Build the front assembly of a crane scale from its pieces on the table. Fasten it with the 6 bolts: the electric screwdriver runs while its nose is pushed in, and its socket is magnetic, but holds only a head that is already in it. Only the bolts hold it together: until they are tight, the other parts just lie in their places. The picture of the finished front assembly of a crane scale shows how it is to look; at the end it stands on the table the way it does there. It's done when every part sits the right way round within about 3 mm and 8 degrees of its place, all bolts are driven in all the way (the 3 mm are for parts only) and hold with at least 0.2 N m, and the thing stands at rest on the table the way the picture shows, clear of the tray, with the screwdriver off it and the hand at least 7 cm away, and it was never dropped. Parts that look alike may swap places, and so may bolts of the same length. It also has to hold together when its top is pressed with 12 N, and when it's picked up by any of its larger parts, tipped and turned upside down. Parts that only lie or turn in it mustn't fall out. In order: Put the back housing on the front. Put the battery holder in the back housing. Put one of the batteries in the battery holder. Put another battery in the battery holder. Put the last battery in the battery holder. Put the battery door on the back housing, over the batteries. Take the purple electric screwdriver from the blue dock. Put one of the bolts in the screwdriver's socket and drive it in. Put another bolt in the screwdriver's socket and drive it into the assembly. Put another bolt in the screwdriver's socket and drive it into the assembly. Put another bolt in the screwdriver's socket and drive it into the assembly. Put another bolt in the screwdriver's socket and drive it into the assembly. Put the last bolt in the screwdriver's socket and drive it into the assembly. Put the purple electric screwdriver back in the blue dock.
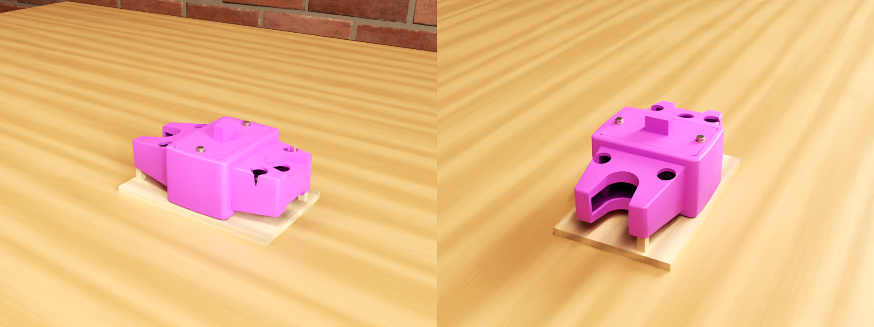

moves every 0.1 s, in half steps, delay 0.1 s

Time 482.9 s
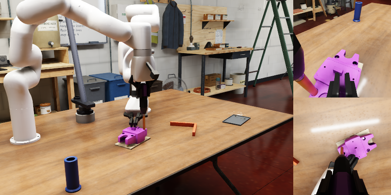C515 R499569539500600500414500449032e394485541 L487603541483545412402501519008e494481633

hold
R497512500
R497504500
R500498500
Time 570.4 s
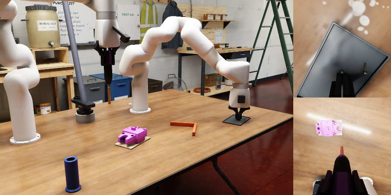C515 R464533527499600499441499419032e360479544 L623616596500600501599500485002e529506605

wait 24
R500498500500502500500 L496502502
R500498500500510500500 L494482500499506504500
R502498501500520500500 L492456501498514506500
R502498501500526500500 L475426489494532508500
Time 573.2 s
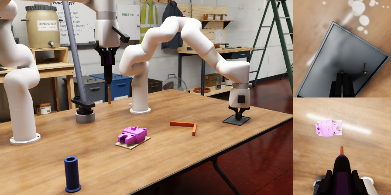C515 R464533527499600499439499421032e360479544 L622616596499600501599501483002e529505605

R502498501500526500500 L446422477491548513500
R500498500500528500500 L419436463487562518500
R499498502500528500500 L406454459483568520500
R499498502500526500500 L394472455479574522500
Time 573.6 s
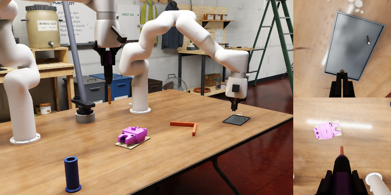C515 R465533527499600500425499433032e361479544 L613601592491600496589506454002e523496613

R499498502500526500500 L391480449474576518500e471472531
R500498500500526500500 L392488451472578518500
R500498497500526500500 L393490453466580518500
R500498497500516500500 L398486456460578516500
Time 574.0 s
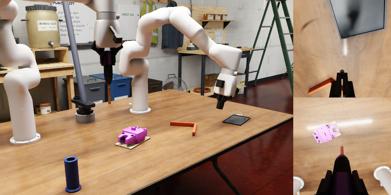C515 R464533527499600500414499449032e361479545 L591597583474596489552504415002e517489620

L401484456457576513500
R502496501500502500500 L401486456454576511500
L403490457450572510500
L403492460445570509500
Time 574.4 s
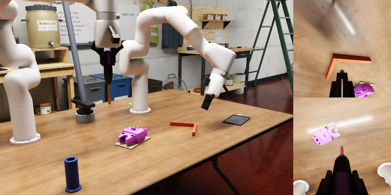C515 R464533527499600500410499456032e361479545 L571594574457588481500479402002e514486625

L407490461444568507500
L409490459442564506500
L404490458438562505500
L407488461435560502500
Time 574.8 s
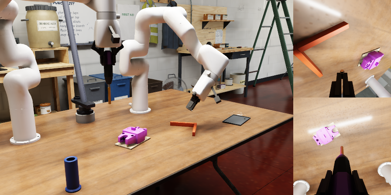C515 R465533527499600500410499456032e361479545 L551592566441576474459444428002e512485627

L409488462432556500500
L407490461429552500500
L406492459428550499500
L404490458424548496500
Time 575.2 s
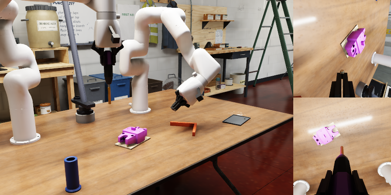C515 R465533527499600500410499456032e361479545 L532590558428562468440422483002e511484628

L400488457422544496500
L397488454420540495500
L398490453422534496500
L394490452422530496500
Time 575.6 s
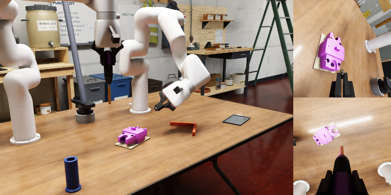C515 R465533527499600500410499456032e361479545 L512588549418545464443431544002e510485626

L391490452423526495500
L395490453427518493500
L393490453431516494500
L396492456441512495500e483510467
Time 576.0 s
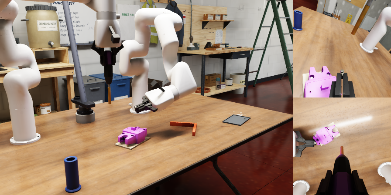C515 R465533527499600500410499456032e361479545 L490585539412526461454468583002e509486620

L407494458451508495500
L425496465471504497500
L444500473488500498500
L472500484
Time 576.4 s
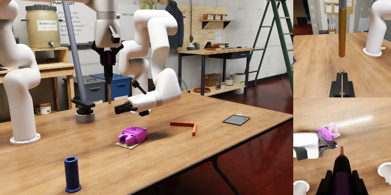C515 R465533527499600500410499456032e361479545 L470584531409515461460499592002e506489614

L488500495
hold
hold
hold
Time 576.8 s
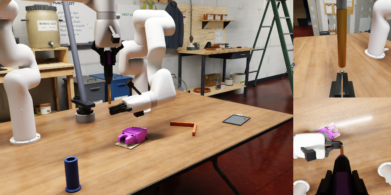C515 R465533527499600500410499456032e361479545 L467584528410515460459500591002e505489614

hold
R500498500
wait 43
R500500500
R497506500500496500500
R496512499500492500500
R497510500
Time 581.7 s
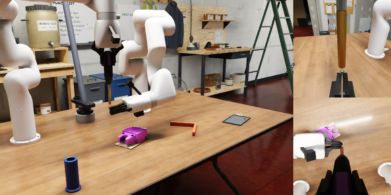C515 R465534527499600500411499455032e361479545 L467584529410515460459500591002e505489614

R500506500
R500504500
R500504500500498500500
R500502500500492500500
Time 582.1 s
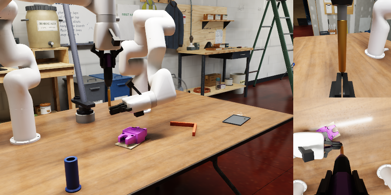C515 R464536527499600500412499453032e360479545 L467584528410515460459500591002e505489614

R500500500500490500500
R500500500500506500500
R498500499500522500500
R498500499500512500500
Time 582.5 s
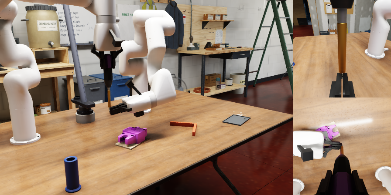C515 R464536527499600500413499451032e360479545 L467584529410515460459500591002e505489614

R500498500500494500500
hold
hold
R500498500500498500500
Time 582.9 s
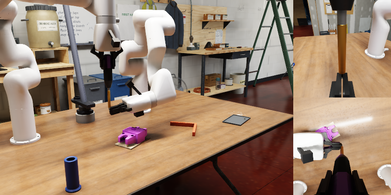C515 R464537527499600500412499453032e360479545 L467584528410515460459500591002e505489614

hold
hold
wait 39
L500500500500500500514
L500500500500500500503
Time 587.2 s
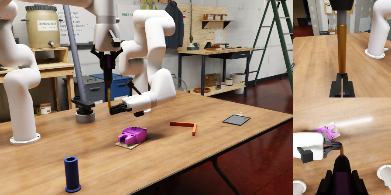C515 R464537527499600500412499452032e360479545 L467584528410515460459500591002e505489614

hold
L515498507
L535498517
L563504525503506490500
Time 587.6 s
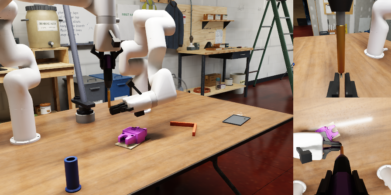C515 R464537527499600500412499452032e360479545 L468584530410515460459500591008e505488614

R500498500 L576512528507516477500
R515508507 L588526523509522468500
R534520519 L587544518511528465500
R555540534 L573562512512530468500
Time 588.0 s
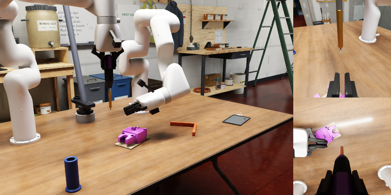C515 R466538528499600500412499453032e360479545 L484588535410531471469502595008e508488617

R569550540 L554566504509526474500
R567564539 L530564505507516482500
R554568533 L510546501
R533560520 L500532500
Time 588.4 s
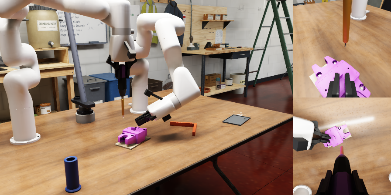C515 R479549535498600500412498452032e372480543 L494600536413546486484500599008e512493609

R512552510 L499522502
R502528501 L502512501
R498510499 L500516503501500498500
hold
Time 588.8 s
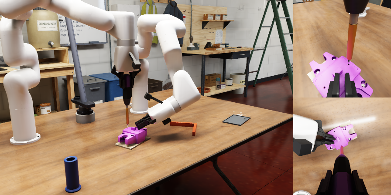C515 R482559537499600500412499452032e377480543 L494603536413546486484501599008e513495607

hold
hold
hold
hold
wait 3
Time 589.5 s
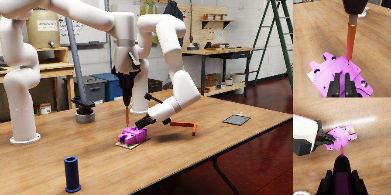C515 R481559537499600500412499452032e377480543 L494603536412546486485501599008e513495607

hold
hold
hold
hold
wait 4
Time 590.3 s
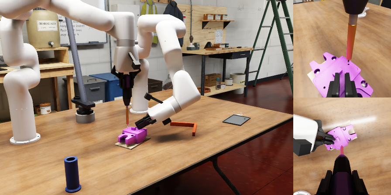C515 R481559537499600500412499452032e377480543 L494603536412546486485501599008e513495607

hold
hold
hold
hold
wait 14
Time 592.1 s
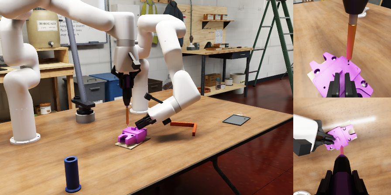C515 R481559537499600500412499452032e377480543 L494603536412546486485501599008e513495607

hold
hold
hold
hold
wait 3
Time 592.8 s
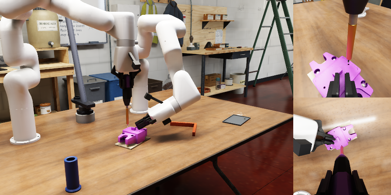C515 R481559537499600500412499452032e377480543 L494603536412546486485501599008e513495607

hold
hold
hold
hold
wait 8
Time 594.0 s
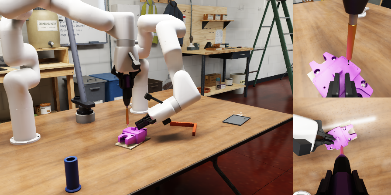C515 R481559537499600500412499452032e377480543 L494603536412546486485501599008e513495607

hold
hold
R500500497503500500500
R500502497
R500504497
